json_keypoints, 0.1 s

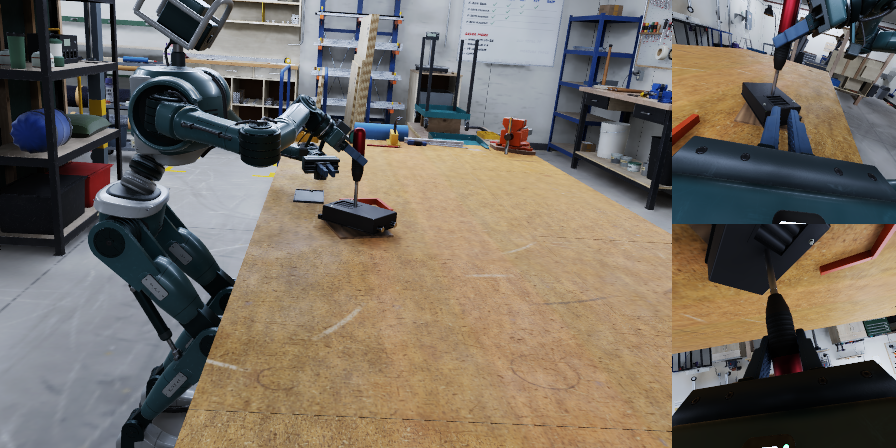R 539 -95 194, 78 14 -61, -17 98 0, 33. L 459 75 112, 28 -96 -6, -96 -28 0, 12. Base. Camera 431 -1713 511, 3 95 -30, 100 -1 6
{"right": {"points": [445.2, -111.7, 266.7, 543.7, -121.3, 193.8, 534.4, -68.8, 193.9]}, "left": {"points": [425.8, 190.0, 119.0, 443.7, 70.5, 112.1, 474.4, 79.4, 112.1]}, "base": [0.0, 0.0, 0.000]}

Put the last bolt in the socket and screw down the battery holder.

{"right": {"points": [446.9, -111.0, 267.6, 541.9, -104.7, 193.9, 538.4, -85.0, 193.8]}, "left": {"points": [422.1, 203.4, 127.1, 440.0, 85.3, 107.2, 470.6, 94.6, 105.6]}}
